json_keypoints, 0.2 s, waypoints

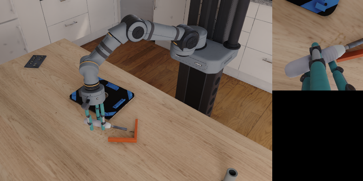R 690 -76 810, 12 16 -98, -95 31 -7, 45. Base. Camera 1122 573 1651, -56 -52 -64, -68 73 0
{"arm": {"points": [675.3, -95.4, 927.6, 720.5, -85.7, 812.2, 659.2, -65.8, 807.9]}, "base": [0.0, 0.0, 0.000]}

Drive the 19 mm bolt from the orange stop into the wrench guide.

{"arm": {"points": [673.8, -95.1, 922.2, 712.5, -83.1, 806.4, 664.8, -67.5, 803.0]}, "base": [0.0, 0.7, -0.001]}
